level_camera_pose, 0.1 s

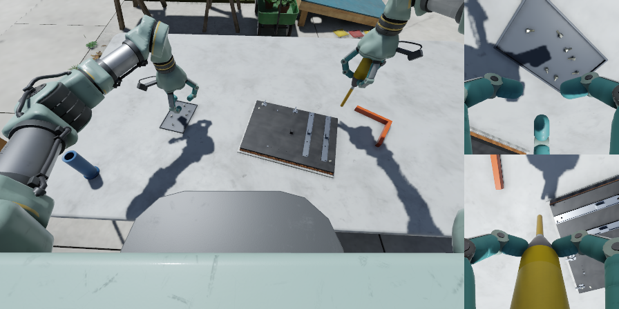R 392 423 528, 1 100 -2, -93 0 -38, 28, tips 0 -24 132, 18 10 132, -19 10 132. L -178 518 525, 8 100 4, -80 4 59, 44, tips 0 30 133, 26 -15 133, -26 -15 133. Base. Head 0 59. Camera 1356, 0 86 52, 100 0 0
R598606382501600498407500462028t500500500i500500500m500500500 L455629381508600504420504559044t500500500i500500500m500500500 B500500500 E500500

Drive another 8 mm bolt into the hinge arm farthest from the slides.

R598605382501600498407500462013t500520487i476483476m523485479 L458637385509599505410506542044t500501500
